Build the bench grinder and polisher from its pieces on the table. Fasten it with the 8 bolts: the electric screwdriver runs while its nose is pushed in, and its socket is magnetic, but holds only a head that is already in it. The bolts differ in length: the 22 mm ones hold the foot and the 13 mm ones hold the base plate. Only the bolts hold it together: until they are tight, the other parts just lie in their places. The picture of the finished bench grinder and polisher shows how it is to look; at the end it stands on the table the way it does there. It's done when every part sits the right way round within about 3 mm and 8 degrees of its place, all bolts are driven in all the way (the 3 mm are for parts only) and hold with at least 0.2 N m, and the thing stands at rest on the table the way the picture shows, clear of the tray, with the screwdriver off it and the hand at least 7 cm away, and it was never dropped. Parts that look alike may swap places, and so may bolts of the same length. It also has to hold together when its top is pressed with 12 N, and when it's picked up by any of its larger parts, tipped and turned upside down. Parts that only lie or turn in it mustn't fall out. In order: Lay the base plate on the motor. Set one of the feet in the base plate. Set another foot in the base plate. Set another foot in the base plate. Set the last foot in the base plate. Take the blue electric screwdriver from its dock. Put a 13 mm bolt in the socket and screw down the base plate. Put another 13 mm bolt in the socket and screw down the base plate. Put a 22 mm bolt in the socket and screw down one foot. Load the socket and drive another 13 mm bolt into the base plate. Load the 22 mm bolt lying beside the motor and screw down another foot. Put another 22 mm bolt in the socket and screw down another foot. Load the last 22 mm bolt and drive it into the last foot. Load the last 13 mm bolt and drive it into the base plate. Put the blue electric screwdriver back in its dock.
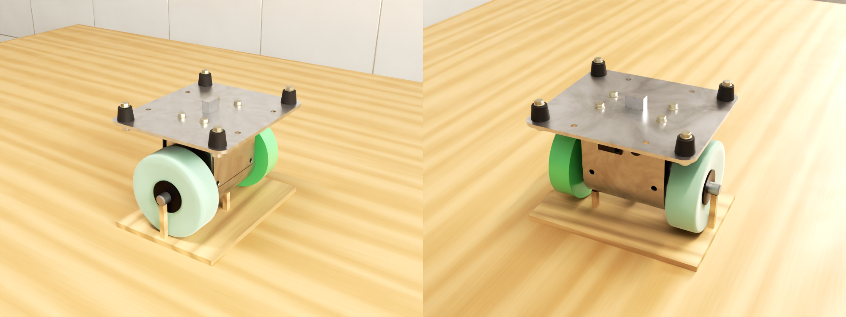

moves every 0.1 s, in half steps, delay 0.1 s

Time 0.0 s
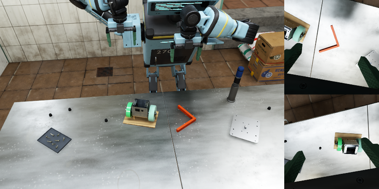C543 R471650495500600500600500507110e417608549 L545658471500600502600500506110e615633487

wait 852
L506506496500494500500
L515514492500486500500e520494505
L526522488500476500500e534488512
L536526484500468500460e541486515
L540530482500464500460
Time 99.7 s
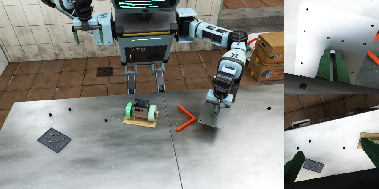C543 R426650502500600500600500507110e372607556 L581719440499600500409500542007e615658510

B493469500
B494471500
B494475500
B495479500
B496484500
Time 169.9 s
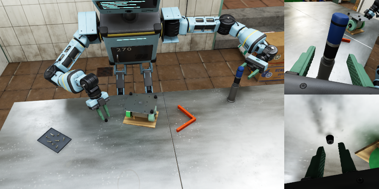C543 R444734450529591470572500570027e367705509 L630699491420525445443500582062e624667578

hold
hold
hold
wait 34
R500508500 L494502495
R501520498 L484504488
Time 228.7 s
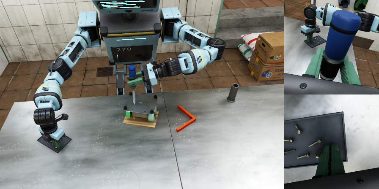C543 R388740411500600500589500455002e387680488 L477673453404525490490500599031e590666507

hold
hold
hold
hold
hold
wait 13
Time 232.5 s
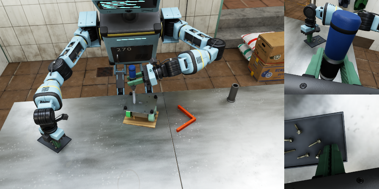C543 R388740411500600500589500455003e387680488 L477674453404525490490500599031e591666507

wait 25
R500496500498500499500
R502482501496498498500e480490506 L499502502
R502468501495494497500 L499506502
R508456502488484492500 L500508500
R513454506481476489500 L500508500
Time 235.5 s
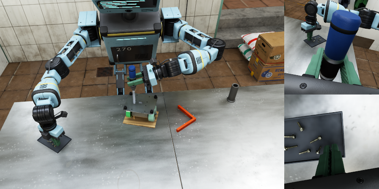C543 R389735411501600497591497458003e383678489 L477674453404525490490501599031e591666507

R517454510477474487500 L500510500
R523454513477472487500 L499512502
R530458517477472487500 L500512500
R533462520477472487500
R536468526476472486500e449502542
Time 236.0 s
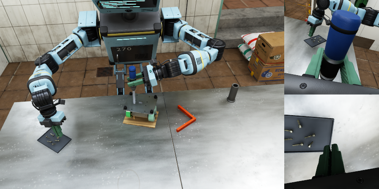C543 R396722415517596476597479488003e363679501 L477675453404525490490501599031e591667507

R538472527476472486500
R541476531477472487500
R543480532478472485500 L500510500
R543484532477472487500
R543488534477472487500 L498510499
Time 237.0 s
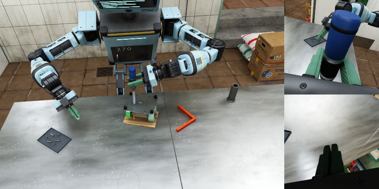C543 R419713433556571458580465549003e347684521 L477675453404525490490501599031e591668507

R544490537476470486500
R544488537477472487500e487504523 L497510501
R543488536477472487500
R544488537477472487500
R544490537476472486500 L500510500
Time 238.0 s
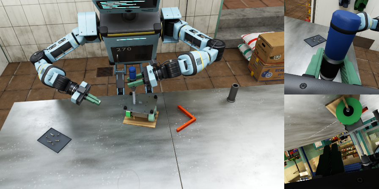C543 R443706453589537473535484592003e346693528 L477676453404525490490501599031e591668507

R548486530477472487500e521534488
R547486523479472488500 L498512499
R545488517481476489500
R540490510486484493500
R530492503491492496500
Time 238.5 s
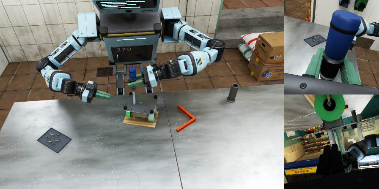C543 R454703459596524488513498599003e351701524 L477676453404525490490500599031e591668507

R518496500496496498500 L499510502
hold
hold
hold
hold
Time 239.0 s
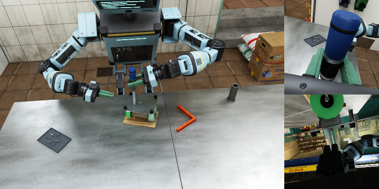C543 R457702459597522490510500599003e354703522 L477676453404525490490501599031e591668507

hold
hold
hold
hold
hold
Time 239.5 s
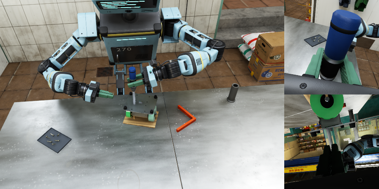C543 R457702459597522490511500599003e354703522 L477676453404525490490501599031e591668507

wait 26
L500508500
L500494500
L500474500
L499454502
L499434502
R499500502 L492434503e493454497
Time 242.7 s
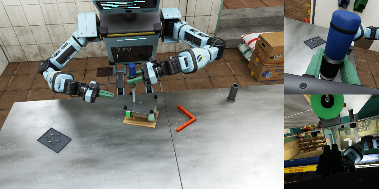C543 R457702459597522490511500599003e354703522 L477670453404525490490500599031e590665507

L481438502
L454458509
L423482516
L406496519
L407500517
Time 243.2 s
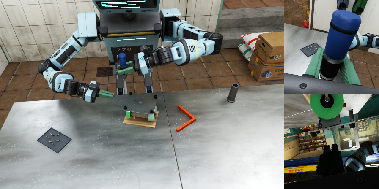C543 R457702459597522490511500599003e354703522 L465659456404525491490500600031e584655503

L429502514
L453500511
L478500505
L492500503
R500498500
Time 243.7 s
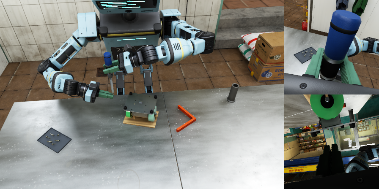C543 R457702459597522490511500599003e354703522 L451659458404525490490500599031e573651498

hold
hold
hold
hold
hold
hold
hold
hold
hold
hold
hold
hold
hold
L500498500
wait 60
L500500500
L498504499
L498508499
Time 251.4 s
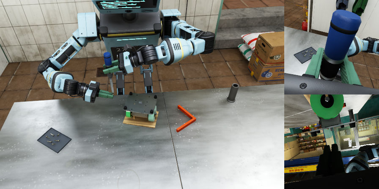C543 R457702459597522490511500599003e354703522 L451659458404525490490500599031e573651498

L500510500
L500508500
L500508500
L500510500
L499514502
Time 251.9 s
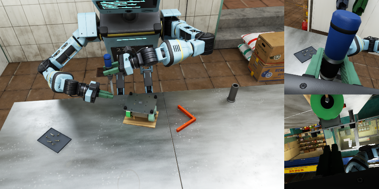C543 R457702459597523490511500599003e354703522 L450661458404525490490500599031e573652498

L499514502
hold
hold
hold
hold
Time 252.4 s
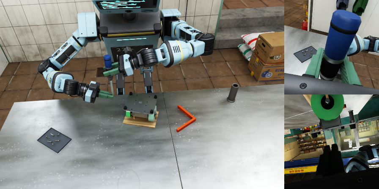C543 R457703459597523490511500599003e354703522 L450662458404525490490500599031e573653498

hold
hold
hold
hold
hold
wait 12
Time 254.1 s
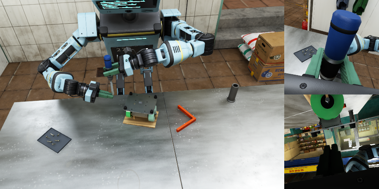C543 R457702459597523490511500599002e354703522 L450663458404525490490500599031e573653498

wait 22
L500502500
hold
R500500500500500500514
R500498500500500500507
hold
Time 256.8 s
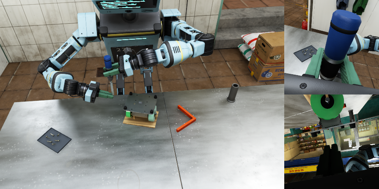C543 R457702459597523490511500599006e354703522 L450663458404525490490500599031e573653498

hold
hold
hold
R500502500500500500504
R500502500500500500507 L500498500
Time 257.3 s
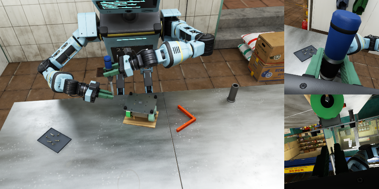C543 R457702459597523490511500599012e354703522 L450664458404525490490500599031e573653498

hold
R490504497503502504500 L512490499
R476510491504504511500 L526482497
R458514482507506519500e479466501 L550484497e536494517
R444520478510508525500 L569490495
R433522472512512530500 L588496493
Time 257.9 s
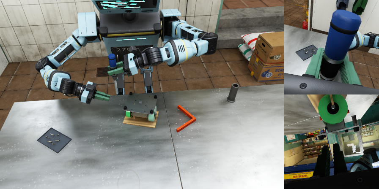C543 R450704456594532487514498599009e352700522 L458661458404525490490500599031e577653500

R429524472513512533500 L596500495
R425524471513512533500 L598500494
R425522471513512533500 L598500494
R425524471513512533500 L588506496
R428522470513510533500e497470488 L574514498
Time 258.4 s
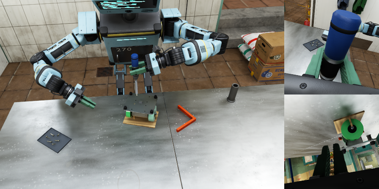C543 R431711448578560483526492596009e347690522 L483661456404525490490500599031e594659510

R425522471513510533500 L552528498e530518525
R423522472513512533500e503478484 L531540500
R424522473513512533500 L513540500
R425518471511512532500 L504532500
R426526473513512533500 L501526498
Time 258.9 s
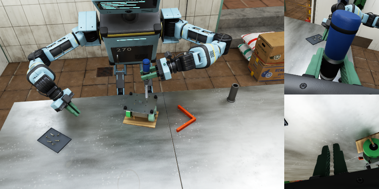C543 R411716440555582485539491592009e348683518 L493669456404525490490501599031e601664516

R424522473513512533500 L500508500
R422522473513512533500 L500500500
R424522474513512533500
R425526475513512533500
R428530474513512533500e526486468
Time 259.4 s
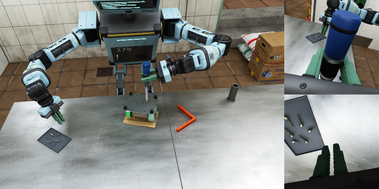C543 R388724432524597492552494585009e353680510 L493672456404525490490500599031e601666516

R435536478513510533500
R444540482510510529500
R461542488507508521500
R478534494504504515500
R492522498
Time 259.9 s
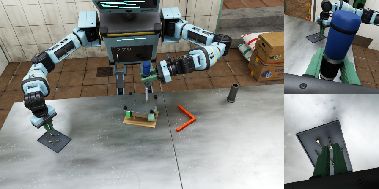C543 R376732428502600500560499580009e359680504 L493672456404525490490500599031e601666516

R498508499501500503500
hold
hold
hold
hold
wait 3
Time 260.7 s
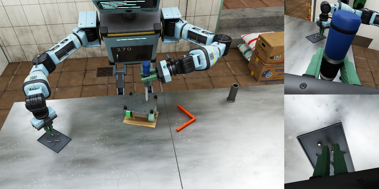C543 R375734428500600500560500580009e360680504 L493672456404525490490500599031e601666516

hold
hold
hold
hold
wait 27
R500508500
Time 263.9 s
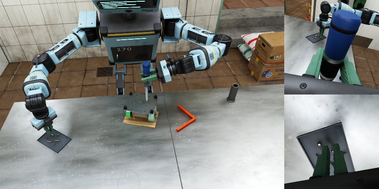C543 R375734428500600500560500580009e360680504 L493672456404525490490500599031e601666516

R500520500 L502500501
R502526501 L502504501
R501524503 L502508501
R501514503
R500506500
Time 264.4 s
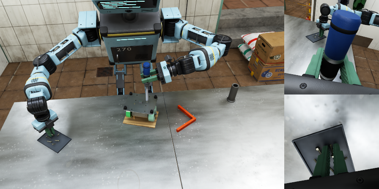C543 R375739428500600500560500580009e361682504 L494673456404525490490500599031e601666517

hold
L500500500
R500500500500500500492
hold
hold
hold
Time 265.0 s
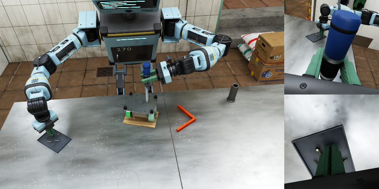C543 R375740428500600500560500580003e361683504 L494673456404525490490500599031e601667517

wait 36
L499500502
hold
L499504502
hold
L500502500
hold
hold
hold
